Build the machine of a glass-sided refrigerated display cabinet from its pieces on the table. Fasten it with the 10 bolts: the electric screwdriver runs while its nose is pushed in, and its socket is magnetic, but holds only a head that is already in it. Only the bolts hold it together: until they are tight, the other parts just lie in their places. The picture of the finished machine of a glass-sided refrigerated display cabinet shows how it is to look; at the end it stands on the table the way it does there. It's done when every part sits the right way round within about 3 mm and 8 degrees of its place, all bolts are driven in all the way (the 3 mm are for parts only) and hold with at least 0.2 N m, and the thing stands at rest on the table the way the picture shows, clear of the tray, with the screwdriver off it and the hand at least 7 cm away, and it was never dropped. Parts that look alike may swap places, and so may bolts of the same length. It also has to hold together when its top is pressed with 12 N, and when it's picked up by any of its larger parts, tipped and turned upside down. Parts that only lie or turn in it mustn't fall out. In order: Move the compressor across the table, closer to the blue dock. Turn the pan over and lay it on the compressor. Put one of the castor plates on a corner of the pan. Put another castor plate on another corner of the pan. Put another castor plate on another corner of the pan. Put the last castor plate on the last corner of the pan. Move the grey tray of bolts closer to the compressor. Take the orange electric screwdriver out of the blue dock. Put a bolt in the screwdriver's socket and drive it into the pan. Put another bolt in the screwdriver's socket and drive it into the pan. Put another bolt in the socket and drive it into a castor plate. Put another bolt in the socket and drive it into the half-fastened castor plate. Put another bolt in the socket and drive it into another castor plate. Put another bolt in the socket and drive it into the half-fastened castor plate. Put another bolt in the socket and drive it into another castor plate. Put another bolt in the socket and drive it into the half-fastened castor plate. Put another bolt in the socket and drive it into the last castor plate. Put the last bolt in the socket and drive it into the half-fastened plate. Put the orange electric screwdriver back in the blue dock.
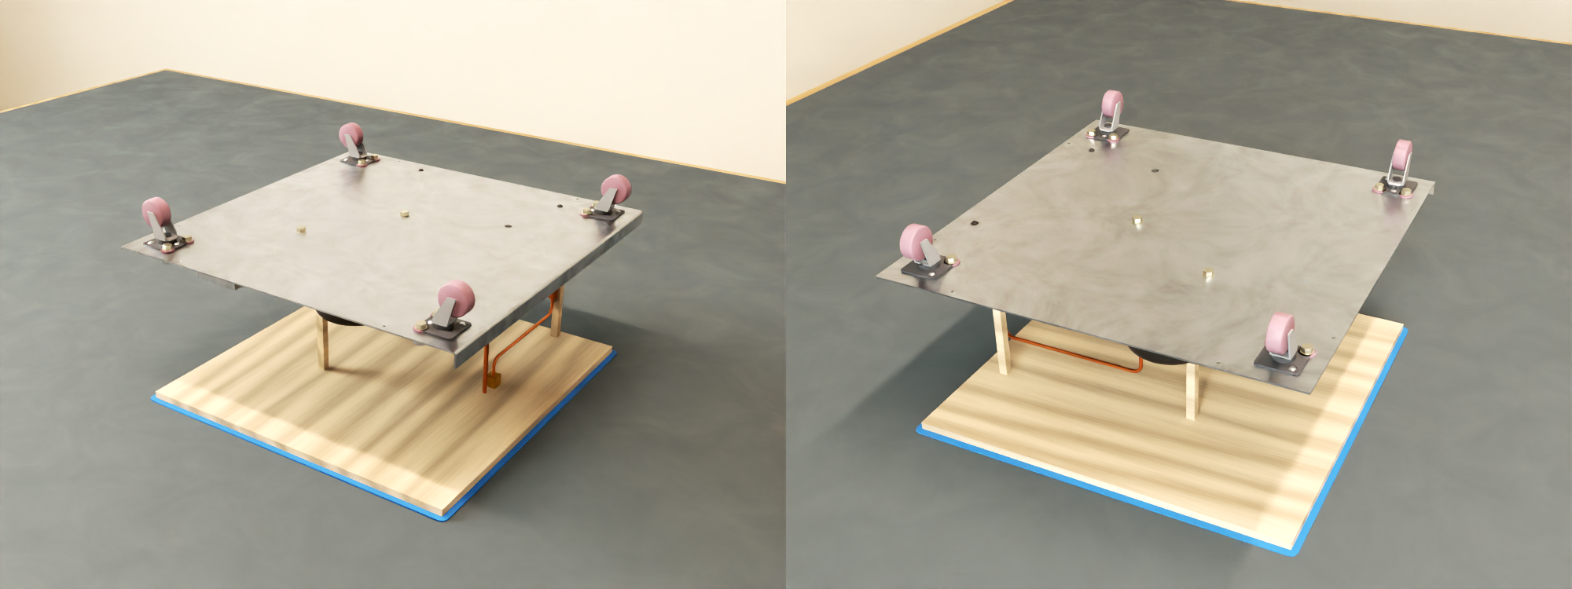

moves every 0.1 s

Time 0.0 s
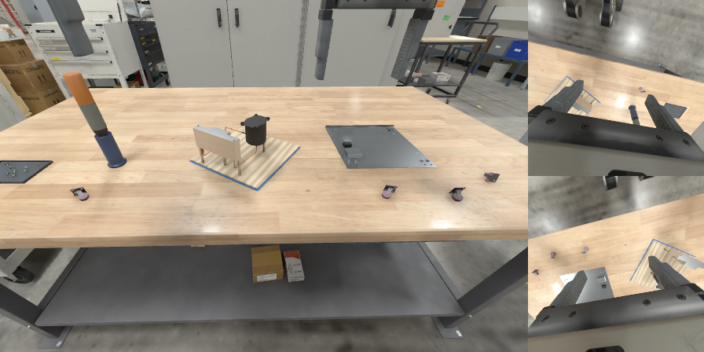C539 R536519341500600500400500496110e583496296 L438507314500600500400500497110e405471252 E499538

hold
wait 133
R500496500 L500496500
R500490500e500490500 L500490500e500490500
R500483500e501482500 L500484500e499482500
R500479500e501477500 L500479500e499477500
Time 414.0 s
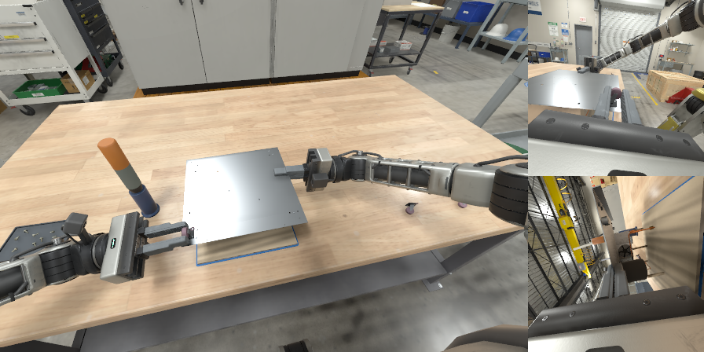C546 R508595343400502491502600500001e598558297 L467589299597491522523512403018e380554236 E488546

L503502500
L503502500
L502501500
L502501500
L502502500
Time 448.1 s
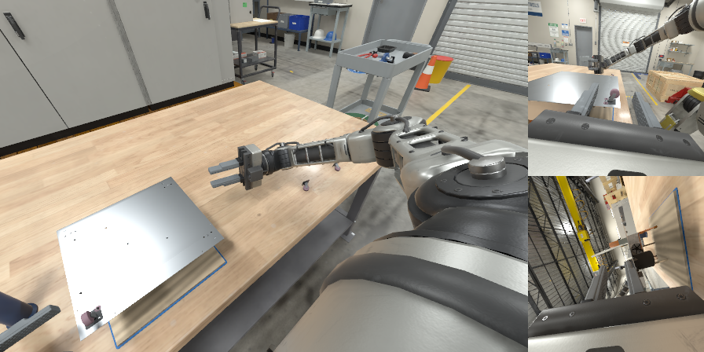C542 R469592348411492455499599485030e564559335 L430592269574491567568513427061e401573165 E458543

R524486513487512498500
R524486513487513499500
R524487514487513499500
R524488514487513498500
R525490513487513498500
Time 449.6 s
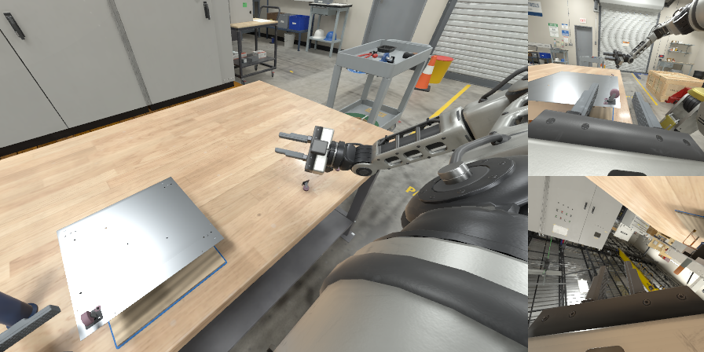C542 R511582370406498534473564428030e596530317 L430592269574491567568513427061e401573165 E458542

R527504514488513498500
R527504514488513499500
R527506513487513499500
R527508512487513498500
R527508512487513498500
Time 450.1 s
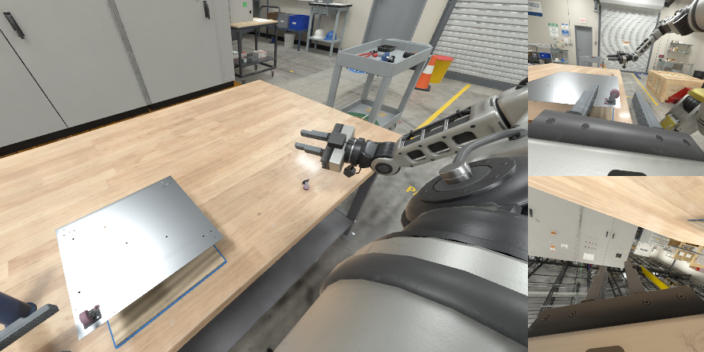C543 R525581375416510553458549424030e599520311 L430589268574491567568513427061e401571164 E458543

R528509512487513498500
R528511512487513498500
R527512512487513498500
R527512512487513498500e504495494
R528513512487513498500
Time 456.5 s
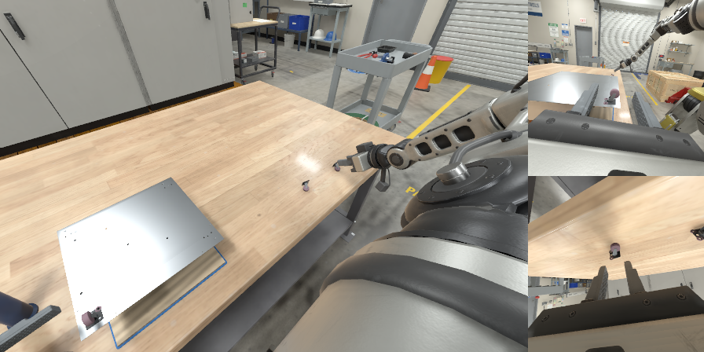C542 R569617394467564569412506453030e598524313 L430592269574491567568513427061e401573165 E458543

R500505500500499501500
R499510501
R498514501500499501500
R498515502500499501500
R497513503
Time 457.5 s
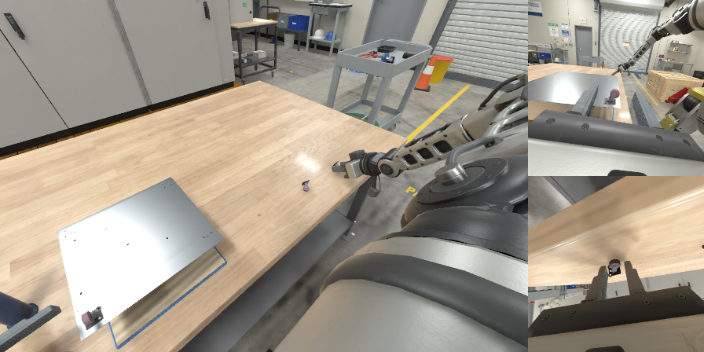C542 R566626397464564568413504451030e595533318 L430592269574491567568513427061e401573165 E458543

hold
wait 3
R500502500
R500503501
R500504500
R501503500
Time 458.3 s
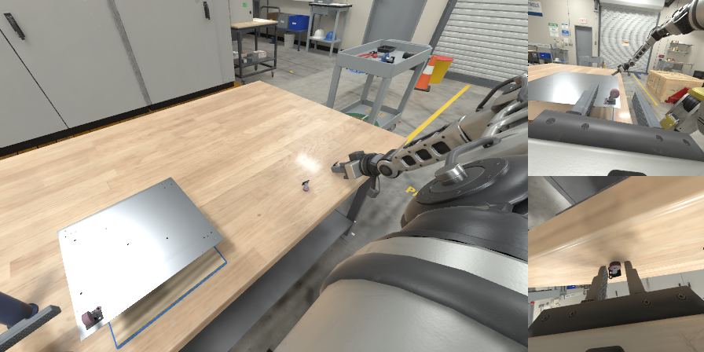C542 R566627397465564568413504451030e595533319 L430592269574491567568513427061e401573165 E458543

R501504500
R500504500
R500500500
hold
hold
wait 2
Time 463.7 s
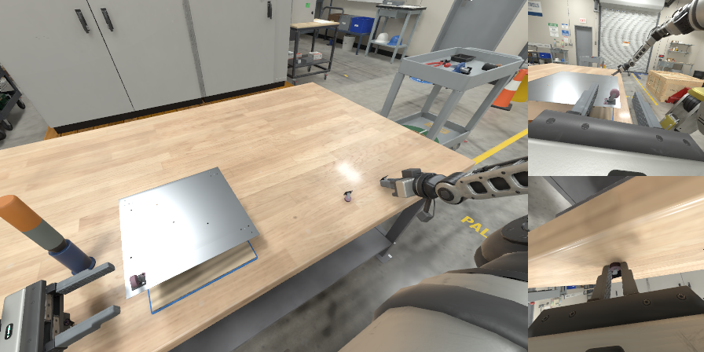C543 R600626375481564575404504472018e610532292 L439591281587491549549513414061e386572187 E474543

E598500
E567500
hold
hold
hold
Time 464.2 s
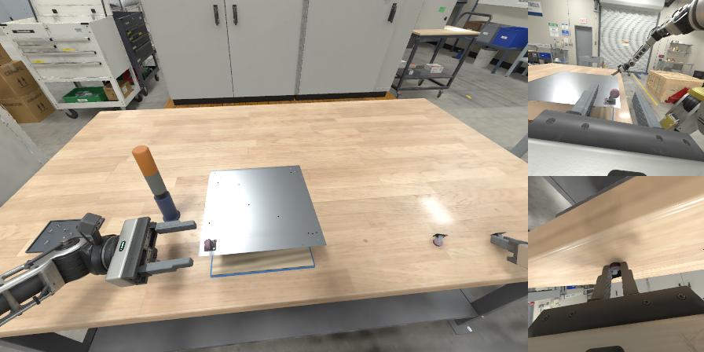C543 R653626323512564576401504513018e629532243 L467591301599491510511513401061e381572235 E494543

hold
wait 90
L498499501499499501500
L494498502499498503500
L488496503498497505493
L483493505496496508500
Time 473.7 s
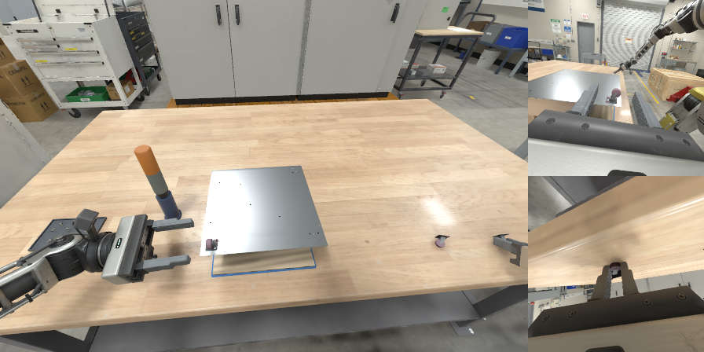C543 R653626322513564576401504513018e629532242 L465590302599496512512511401059e379568235 E495543

L479491507494495511488
L475490508493493513500
L476490509493492514493
L480492511493492514500
L485494511493492514492
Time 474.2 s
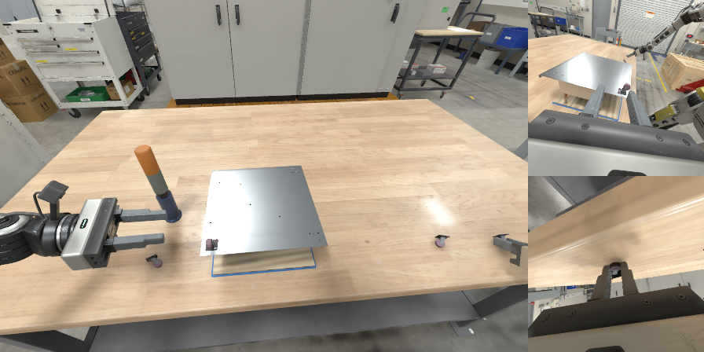C543 R653626322513564576401504513018e629532242 L453585307595522524523503403040e372552232 E495543

L491496511492492515500
L497498511492492515493
L502499511492492515500
L507501511492492515493
L513503512493491515500
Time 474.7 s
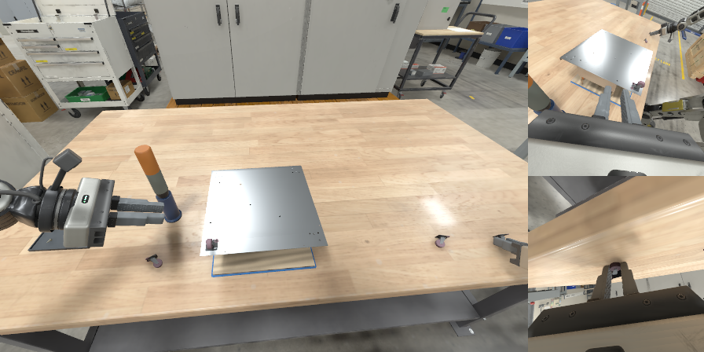C543 R653626322513564576401504513018e629532242 L452584313580551531537498407018e371546235 E495543

L518505513493491515492
L523507513492491515500
L527508514492491514497
L530508513493492514500
L527509511494493512500
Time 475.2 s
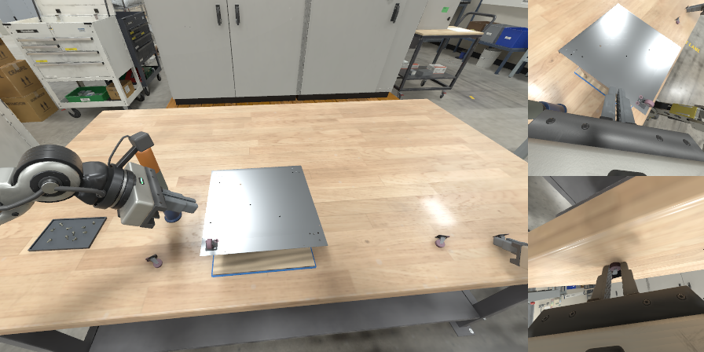C543 R653626322513564576401504513018e629532242 L464587320560572534550498414004e379552256 E495543

L522510509496494509500
L515511506497496506500
L508512504498498504500
L504512502499499502495
L502512500
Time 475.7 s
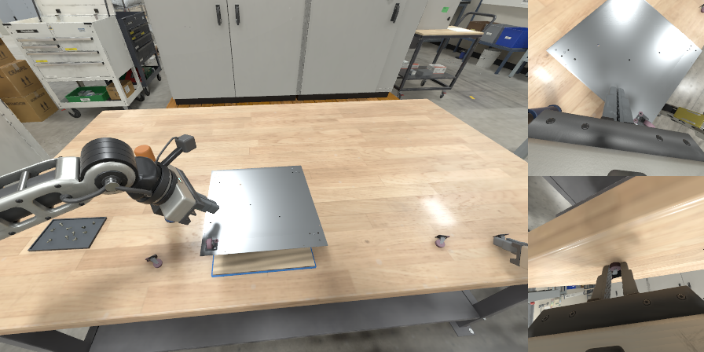C543 R653626322513564576401504513018e629532241 L473594323547582533557500418000e387556267 E495543

L501508500
L500504500
L500501500
hold
hold
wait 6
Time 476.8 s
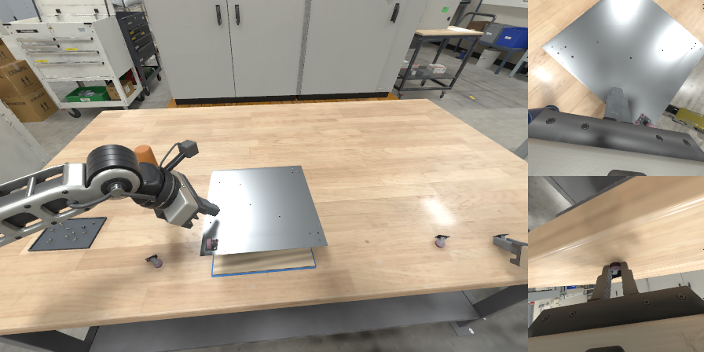C543 R653626322513564576401504513018e629532242 L473596323547582533557500418000e387557266 E495543

L500502500
L499505500
L499507499
L500507499
L500505500
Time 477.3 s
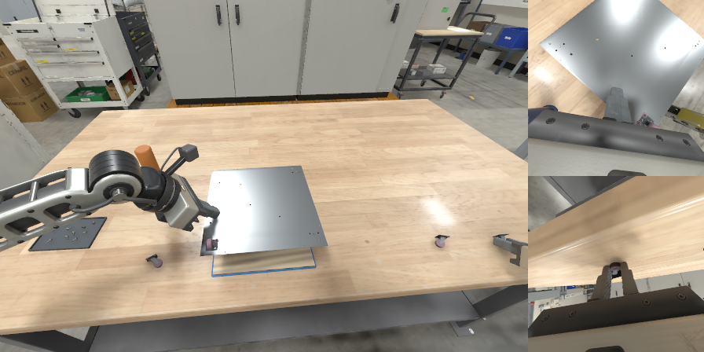C543 R653626322513564576401504513018e629532242 L473598323547582533557500418000e387558266 E495543

L500506500
hold
hold
L500505500
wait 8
Le505514497
hold
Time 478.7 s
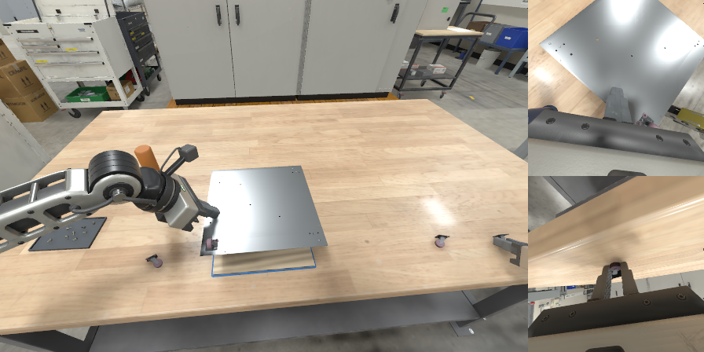C543 R653626322513564576401504513018e629532242 L473598324547581533557500418000e387560265 E495543

hold
L500504500
hold
L500505500
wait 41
R500495501
R499489501
R494485506500500503500
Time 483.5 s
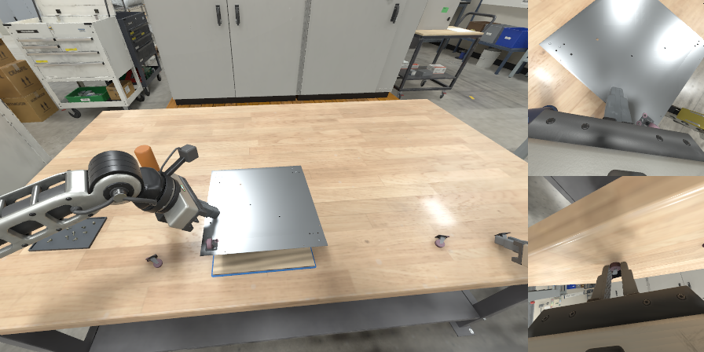C543 R653623322513564576401504514018e629530241 L473598324548581533557500418000e387561265 E495543

R486483512500501506500
R478487520499502508500
R470494527498503511500
R473499524499503510500
R484500515500502506500
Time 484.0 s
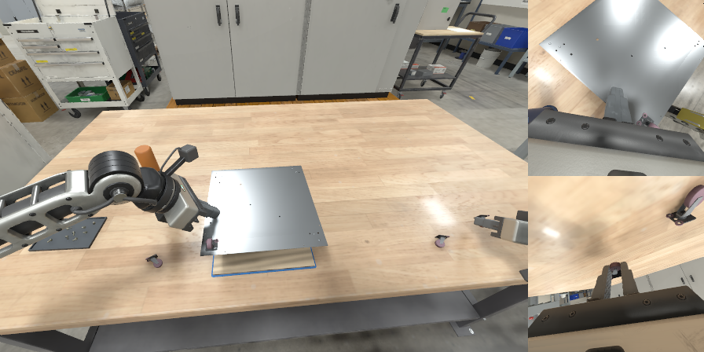C543 R642618332506566575402489517018e629530241 L473598324548581533557500418000e388561265 E495543

R489500509500501504500
R490500508499501504500
R490500508499500504500
R491500508499500503500
R491500509500501503500
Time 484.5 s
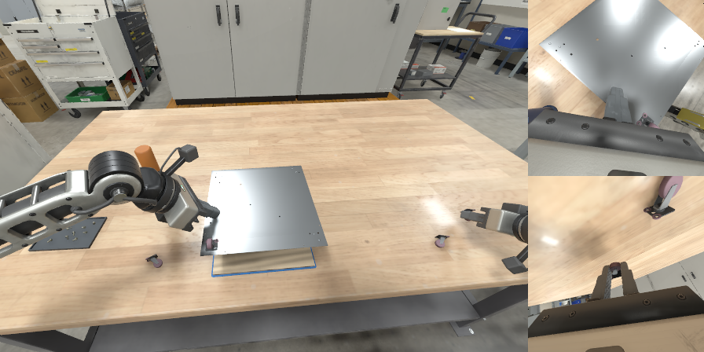C543 R636618337502568574403482519018e629532243 L473598324548581533557500418000e388561265 E495543

R491500509500502503500
R486499512499502505500
R474498520498504509500
R463498527498505512500
R460497529497505513500
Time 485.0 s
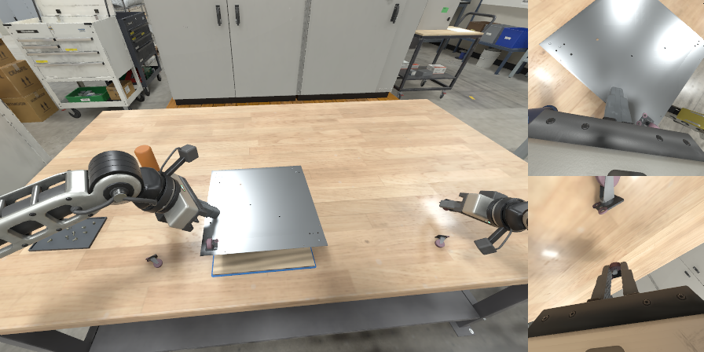C543 R625617346496569572408469524018e628537248 L473598324548581533557500418000e388561265 E495543

R459496527497505514500
R459495526497505514500
R458495525496504514500e492512522
R457494525495504514500
R456493524495505513500
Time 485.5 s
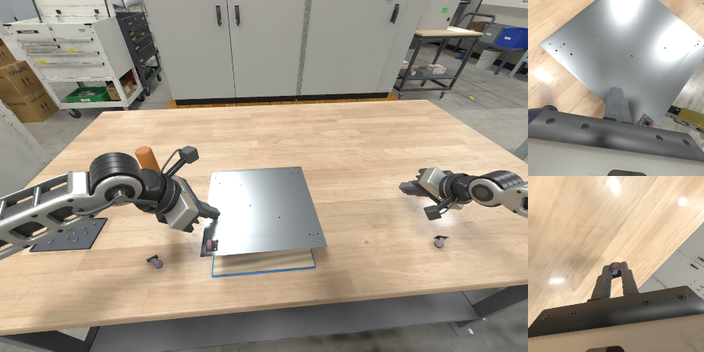C543 R602615360483571568422448535018e624546259 L473599323547581533557500418000e388561265 E495543

R456493523495505513500
R456491521494505514500
R456490519494505514500
R455490518493505514500e486506525 L500504500
R454490516492505514500
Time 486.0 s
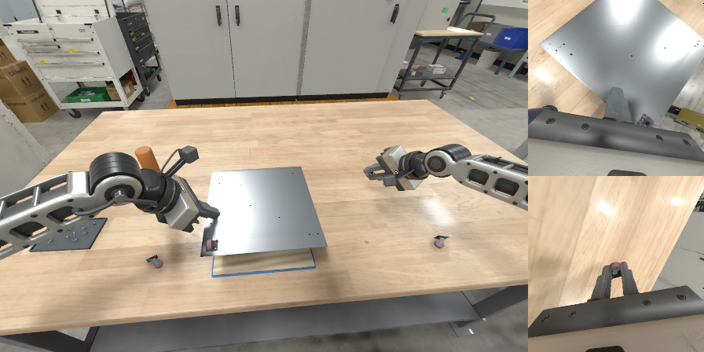C543 R577610372470573562442435549018e617552272 L473598324547581533557500418000e388562265 E495542

R454490515492506514500
R454490512491505514500
R453490510490505513500 L500505500
R452489508490505513500
R452489506489505513500
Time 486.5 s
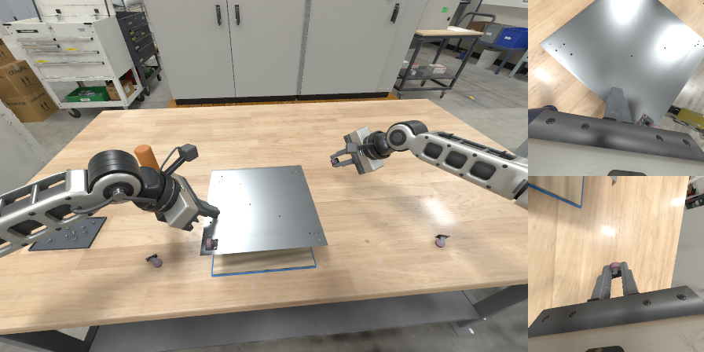C543 R551603378457574552465433565018e606554285 L473597324548581533557500418000e388561265 E495543

R452490504489504513500
R453489502488504513500e477500519
R454489499487504513500
R455489497487503512500
R455491494486502511500
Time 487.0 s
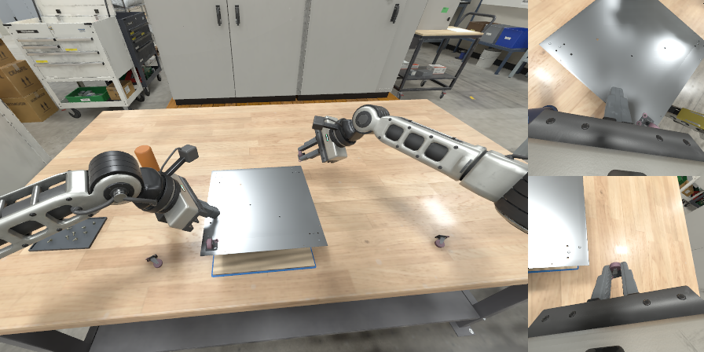C543 R526597378443572539486445582018e593555295 L473598324548581533557500418000e388561265 E495543

R455491493485502511500
R456490491485502510500e476498513
R458490488485501510500
R459491486485500509500
R460493483484500508500
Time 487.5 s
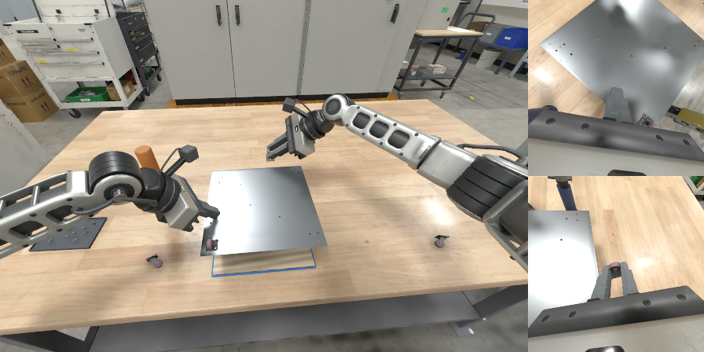C543 R502592372430568519496469595018e580556301 L473598324548581533557500418000e388561265 E495543

R461493481483499508500
R462493480483498507500
R463495478483498506500
R466496478484498505500e479500505
R470497479485497504500
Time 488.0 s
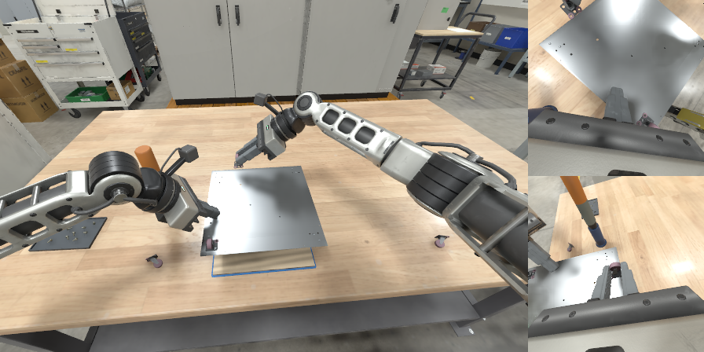C543 R483589362422562498496497600018e567557305 L473598324548581533557500418000e388561265 E495543

R475500482488497504500
R481505486491498503500
R488510491494499502500
R494512496497500501500
R498511500
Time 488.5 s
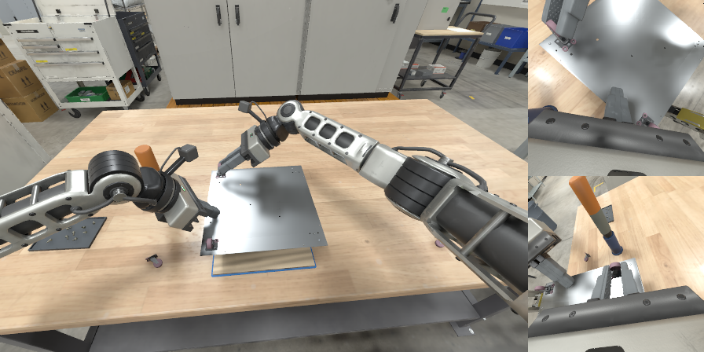C543 R472590354419556485492515599018e560559305 L473598324548581533557500418000e388561265 E495543

R500506501
hold
hold
R500501500
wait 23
R500500501
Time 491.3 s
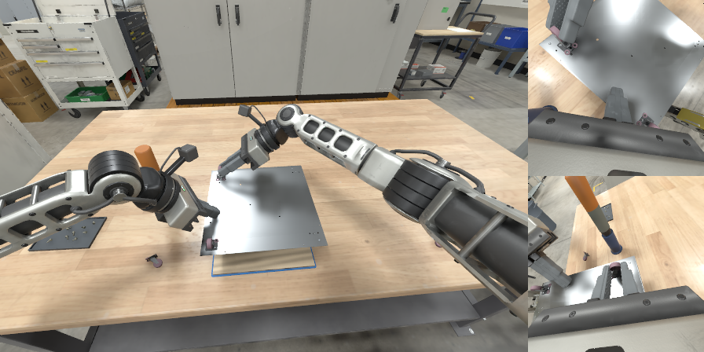C543 R472593354419556485492515599018e559560305 L473598324548581533557500418000e388561265 E495543

R499500503
R498501505
R498501506
R498501506
R498501505
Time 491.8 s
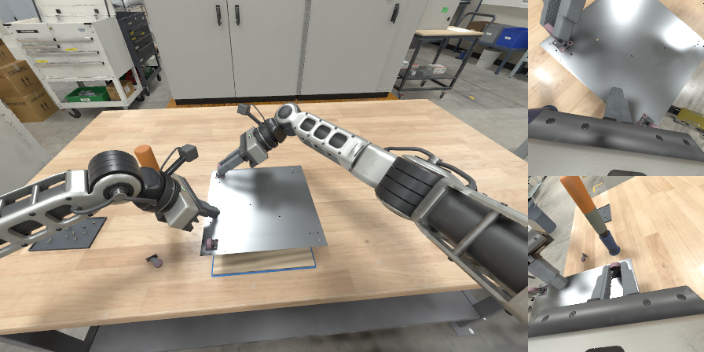C543 R471593356419556485492515599018e556559305 L473598324548581533557500418000e388561265 E495543

R499501505
R499501506
R498501506
R498501506
R498502504
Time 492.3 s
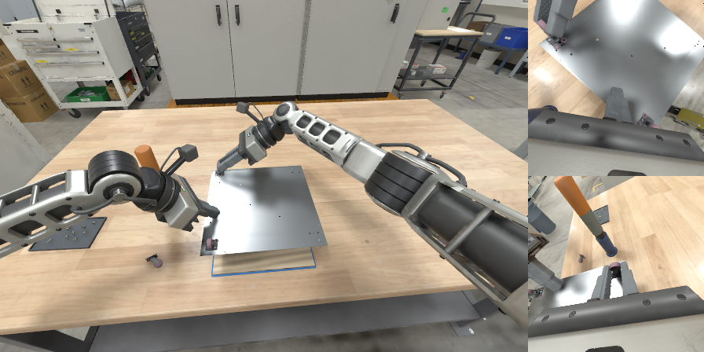C543 R470593359419556485492515599018e552557306 L473598324548581533557500418000e388561265 E495543

R498503502
R498503501
R499503500
R500503500499499499500
R500503500
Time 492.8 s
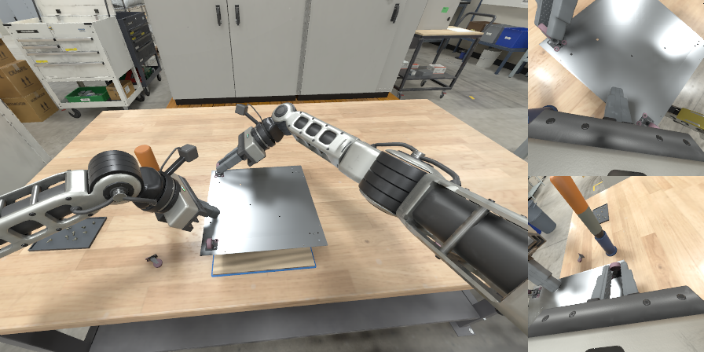C543 R470595359419557484491516598018e549557306 L473598324548581533557500418000e387561265 E495543

R499502500500500500500
R499502500
R499503500
R500500500
R501500500
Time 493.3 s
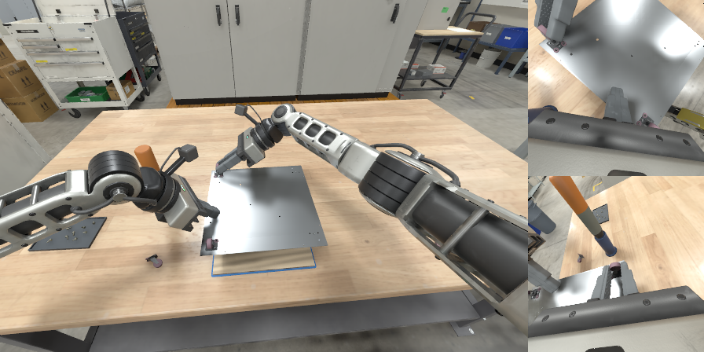C543 R469595359419557484491516598018e549557306 L473598324548581533557500418000e388561265 E495543

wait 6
R500501501
hold
hold
hold
hold
R500501500
hold
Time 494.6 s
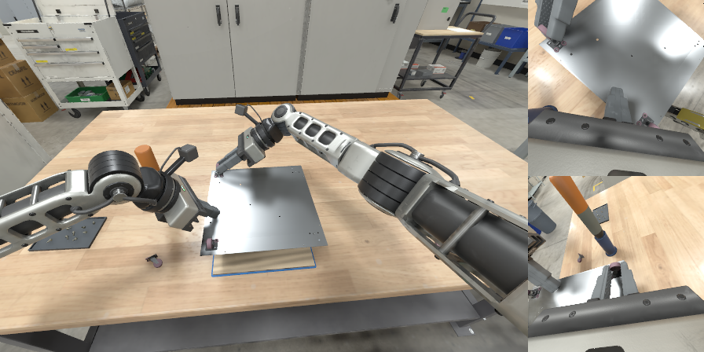C543 R469595359419557484491516598018e549557306 L473598324548581533557500418000e388561265 E495543

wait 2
R501502500
hold
R501501501
hold
R500501501
hold
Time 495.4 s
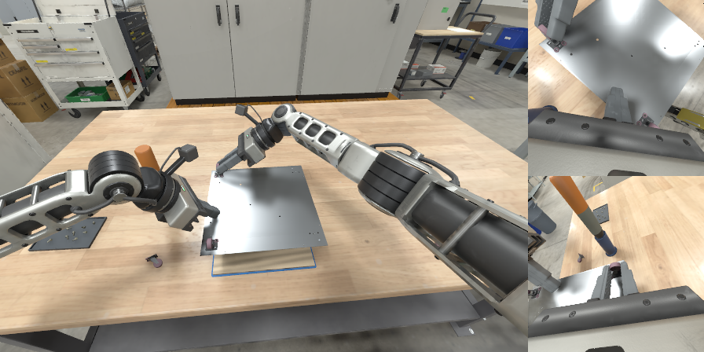C543 R469595359419556484491516598018e549557306 L473598324548581533557500418000e388561265 E495543

hold
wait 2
Re490515493
hold
hold
R500501500
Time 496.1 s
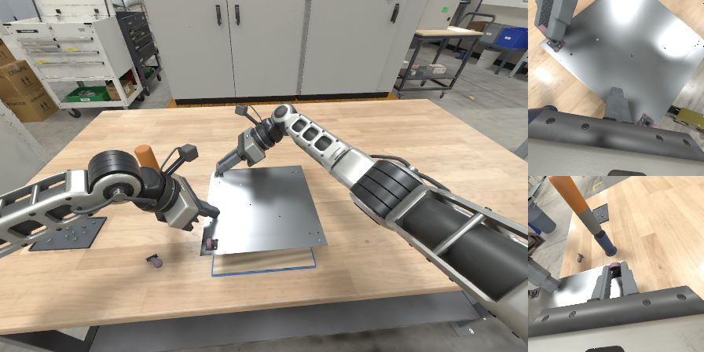C543 R469595359419557484491516598018e546561304 L473598324548581533557500418000e388561265 E495543

hold
hold
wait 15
R500501500500500500515
R500501500500500500504
hold
